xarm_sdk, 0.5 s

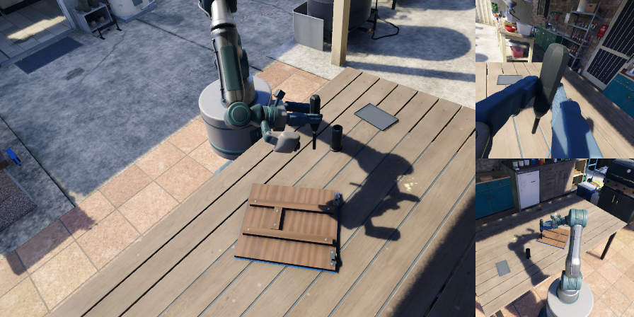R 556 -126 1045, 58 77 -27, 80 -60 0, 29. Base. Camera 1053 -800 1770, -57 40 -72, 69 71 -15
arm.set_servo_cartesian([556.2, -126.3, 1044.8, 179.9, -74.2, 53.1])
arm.set_gripper_position(272)
base.move(0.0, 0.0, 0.0)

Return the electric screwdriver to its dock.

arm.set_servo_cartesian([545.2, -14.3, 1043.5, 180.0, -74.2, 54.0])
arm.set_gripper_position(0)
